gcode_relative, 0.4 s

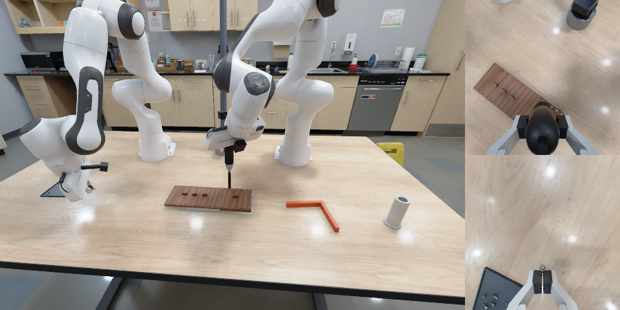R 437 -452 53, -24 16 -96, 89 42 -16, 2. L 361 69 203, -43 -31 -85, -57 82 0, 33. Camera 1050 144 532, -88 -8 -46, -9 100 -1

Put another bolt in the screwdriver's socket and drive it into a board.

T1 G91 G1 X7.7 Y87.8 Z4.5 A7.1 B4.2 C-1.4 S0.4
T2 G91 G1 X-0.1 Y-0.1 Z-3.0 A0.0 B0.0 C0.0 S1.4
